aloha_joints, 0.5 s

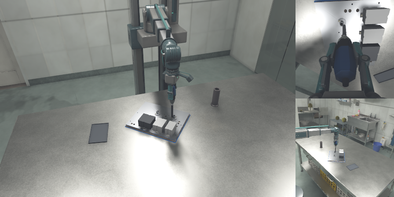R joints 10 89 134 134 1 -89 -58, 767 -121 180, 0 1 -100, 75 -66 -1, 30. Torso joints 690. Base. Camera 1682 -464 831, -80 19 -57, 25 97 -4
[0.172, 1.554, 0.134, 0.134, 0.015, -1.554, -1.020, 0.31, 0.690, 0.000, 0.000, 0.000]

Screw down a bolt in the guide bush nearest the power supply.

[0.172, 1.539, 0.134, 0.134, 0.015, -1.540, -1.020, 0.21, 0.690, 0.000, 0.000, 0.000]
